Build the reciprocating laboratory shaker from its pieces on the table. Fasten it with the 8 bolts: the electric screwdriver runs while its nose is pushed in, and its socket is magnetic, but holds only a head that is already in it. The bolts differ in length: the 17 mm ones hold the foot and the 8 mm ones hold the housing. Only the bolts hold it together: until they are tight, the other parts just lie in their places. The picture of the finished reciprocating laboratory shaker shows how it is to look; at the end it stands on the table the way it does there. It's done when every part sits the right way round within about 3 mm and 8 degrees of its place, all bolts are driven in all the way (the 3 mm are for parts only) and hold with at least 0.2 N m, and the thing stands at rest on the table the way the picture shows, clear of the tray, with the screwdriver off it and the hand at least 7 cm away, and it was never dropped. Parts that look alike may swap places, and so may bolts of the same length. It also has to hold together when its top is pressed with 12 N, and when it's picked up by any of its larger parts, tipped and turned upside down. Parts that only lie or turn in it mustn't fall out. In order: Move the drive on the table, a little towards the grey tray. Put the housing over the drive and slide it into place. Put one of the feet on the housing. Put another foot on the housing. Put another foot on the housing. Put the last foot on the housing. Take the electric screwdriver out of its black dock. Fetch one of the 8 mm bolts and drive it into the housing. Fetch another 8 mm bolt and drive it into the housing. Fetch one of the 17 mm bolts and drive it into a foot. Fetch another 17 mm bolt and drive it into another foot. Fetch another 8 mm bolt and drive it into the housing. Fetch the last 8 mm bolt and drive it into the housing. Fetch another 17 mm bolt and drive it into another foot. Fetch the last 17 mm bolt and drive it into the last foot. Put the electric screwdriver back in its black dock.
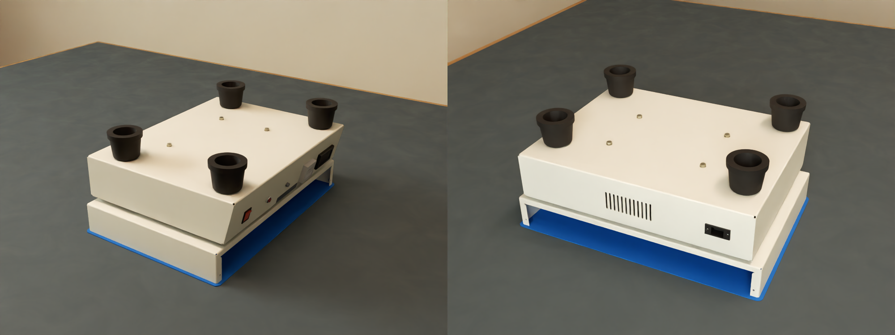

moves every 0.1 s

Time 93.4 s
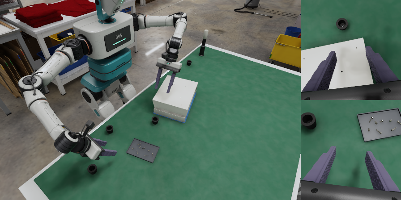C543 R455694370538582542574500432064e380622397 L519673452477591465411495545064e549609546

R461503464491505509500 L487526460502501496500
R466503467491505508500 L486529461501501496500
R471503472493504508500 L487531464500501497500
R480502479495503506500e502495499 L488530470500501498500
R488501487496502504500 L490527476500500498500
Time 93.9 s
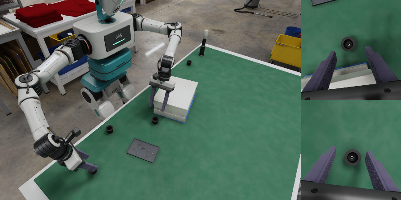C543 R435696352528593525567500426064e377620397 L510689429482594470412498547064e538616522

R494500494 L493520483499500498500
L496513489
L499507495
hold
R500500500
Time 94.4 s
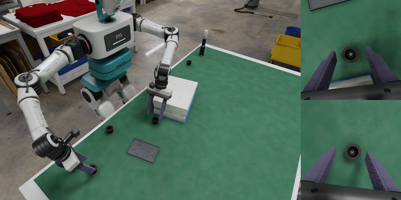C543 R434696350526594523566499425064e377619397 L508696424484594469412500547064e534619517

hold
hold
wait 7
L500501500
L500504500
L500508499
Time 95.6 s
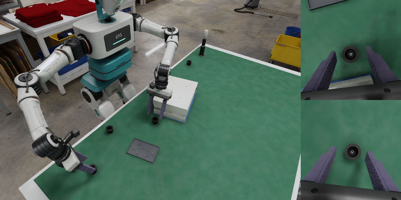C543 R434696350526594523566499425064e377619397 L508697424484594469412500547064e534620517

L500513498
L500516499
L501517499
L501515498
L500511499
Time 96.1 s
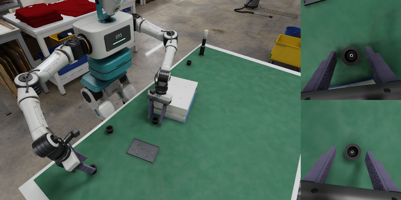C543 R434696350526594523566499425064e377619397 L508705423484594469412500547064e533624516

L500507499
L500503500
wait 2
L500500500500500500460
L500500500500500500460
L500500500500500500460
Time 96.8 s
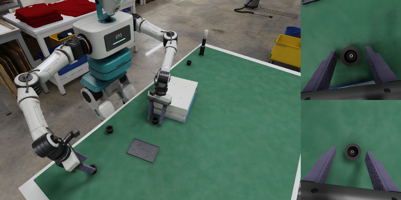C543 R434696350526594523566499425064e377619397 L508706423484594469412500547064e532626516

hold
L500500500500500500460
L500500500500500500460
hold
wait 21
L501495500
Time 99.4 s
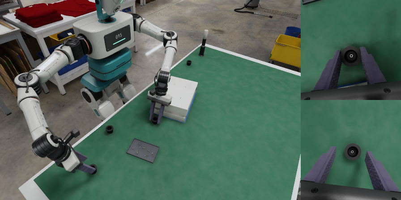C543 R434696350526594523566499425064e377619397 L508706423484594469412500547040e533625516

L501489500
L504479501
L508470501500501500500
L512464504
L516460509501502500500
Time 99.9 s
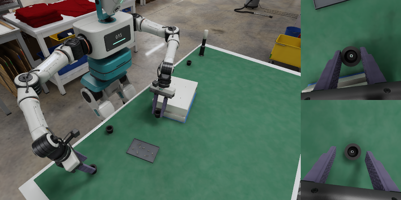C543 R434696350526594523566499425064e377619397 L513691424484594469412501548040e535619518

L517461517501504500500
L515465524500505500500
L513471532500506501500
L511477539501507501500
L509485544501508500500
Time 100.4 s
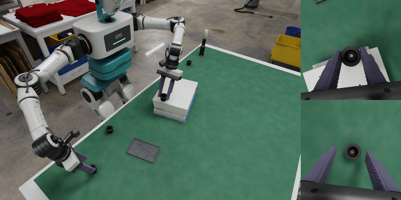C543 R434696350526594523566499425064e377619397 L520674441481594471418501557040e544610533

L506491548501509500500
L505496550501510501500
L506500550501511501500e511500543
L507503550501511500500
L509504549501512500500
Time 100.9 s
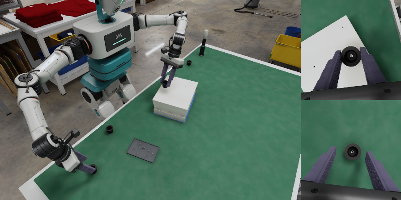C543 R434696350526594523566499425064e377620397 L524673468476594475431501572040e551609557

L513506549501513501500
L516507549501513501500
L520507546501513500500
L523506543501514500500
L524505539501514501500e496502526
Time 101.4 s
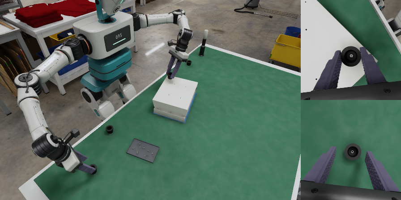C543 R434696350526594523566499425064e377620397 L534676494470594482452501588040e551614579

L523504533501512500500
L518503523501509500500
L512502514501506500500
L507501507
hold
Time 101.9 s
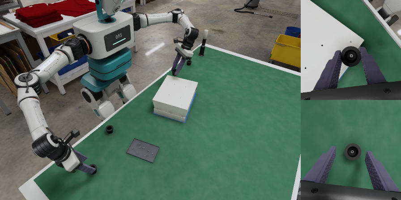C543 R434696350526594523566499425064e377619397 L542677504468594487463500593040e550615586

hold
hold
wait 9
L498501499
L495502498
L490503497
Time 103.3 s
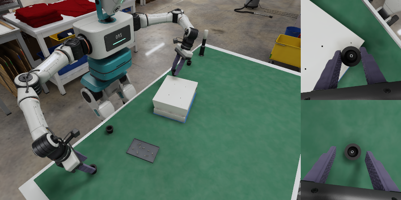C543 R434696350526594523566499425064e377619397 L541677503468594487463500593040e550615586

L487504497
L486505496
L487506496
L491505497
L495504499499500500500
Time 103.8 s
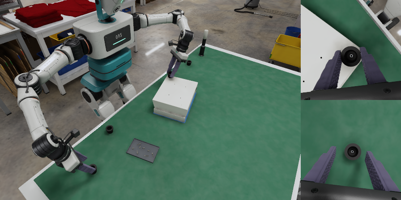C543 R434696350526594523566499425064e377619397 L534680501468594487463500593040e550616584

L498503499
L500502500
L500501500
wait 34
L500501500500500500524
R501502500
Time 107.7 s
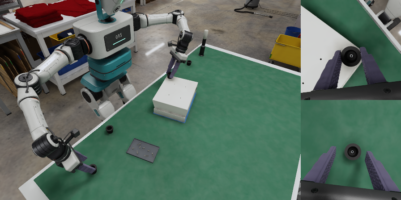C543 R434696350526594523566499425064e377619397 L533681501468594486463501593040e550616585

R502505500
R503510500
R503514501
R504517501
R504517501
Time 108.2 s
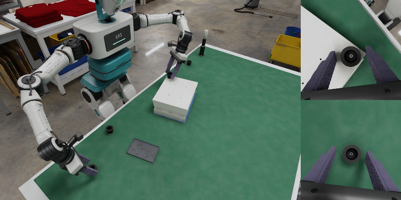C543 R436703350526594523566500425064e379621397 L533681501468594486463501593064e550616585

R504514501
R502509500
R501504500
hold
hold
R500500500500500500460
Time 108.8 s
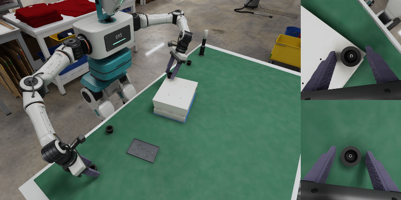C543 R437706351526594523566499425064e381623397 L533681501468594486463501593064e550616585

R500500500500500500460
R500500500500500500460
R500500500500500500460
R500500500500500500490
R500500500500500500490
R500500500500500500490
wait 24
R500498500 L500498500
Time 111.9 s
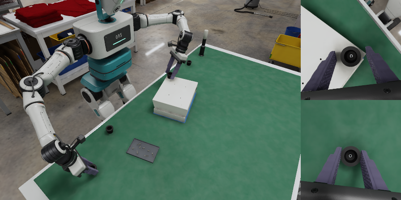C543 R437706351526594523566499425040e381623397 L533681501468594486463501593064e550616585

R501493500 L500494500
R505488502500501500500 L500488500
R512484507500503500500 L501483501
R520483512500504500500 L503481503498501499500
R529485517500505500500 L507485506496501499500
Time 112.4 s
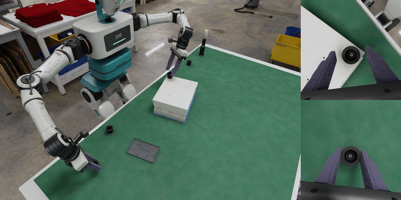C543 R440701353527594522564499423040e379621397 L534675501468594486463501593064e550614586

R536488521500507500500 L513493511493501499500
R540490524501507500500 L519503518491501498500
R541491526501507499500 L523511525491501498500
R541492527500507499500e510494497 L525514531492501498500
R540492528500506500500 L526514534494500498500
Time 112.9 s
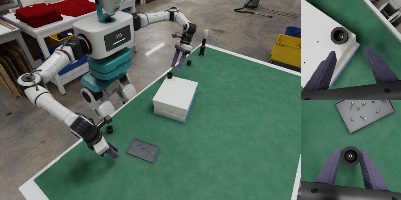C543 R461695365529594518553500415040e382618396 L543676511471592473465516592064e543617604

R538492529500505500500 L526514537497500498500
R537491530500505499500 L526514538499500499500
R536489531500504499500 L525513539500499499500
R536489532500503500500e521493497 L524512540
R535490533501503500500 L523512540502499500500
